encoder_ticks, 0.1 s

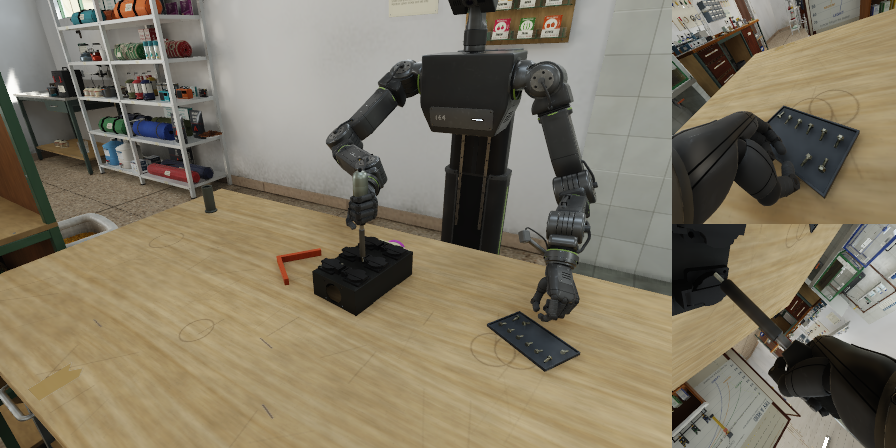R joints 52 22 -67 83 -14 -32 -23, 698 -37 223, 96 -25 -9, 24 96 -16, 0, tips 31 55 85, 16 28 63, 5 26 63, -7 22 60, -17 23 59. L joints 7 24 2 90 18 -57 39, 547 351 26, 18 -29 -94, -84 -55 0, 4, tips 15 -28 90, 15 -52 91, 5 -37 62, -8 -34 56, -18 -33 50. Torso joints 751. Base. Camera 1338 426 577, -72 -55 -42, -59 81 -5
2642,2301,1286,2989,1884,1681,1789,0,31,55,85,16,28,63,5,26,63,-7,22,60,-17,23,59,2127,2324,2069,3071,2257,1404,2496,4,15,-28,90,15,-52,91,5,-37,62,-8,-34,56,-18,-33,50,751,0,0,2048

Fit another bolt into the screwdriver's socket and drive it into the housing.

2645,2294,1286,2973,1878,1688,1788,0,28,58,83,18,37,46,5,38,46,-8,36,43,-19,33,38,2127,2324,2069,3072,2258,1405,2496,4,16,-28,90,15,-51,91,5,-37,62,-8,-34,55,-18,-33,50,752,0,0,2048
